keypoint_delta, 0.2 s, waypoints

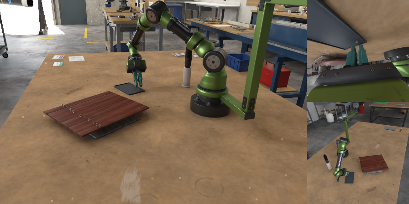R -65 423 1198, 16 74 -65, 97 0 24, 11. Camera 459, 1 40 92, 100 -2 0

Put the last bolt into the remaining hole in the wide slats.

R501506501504500501495500498
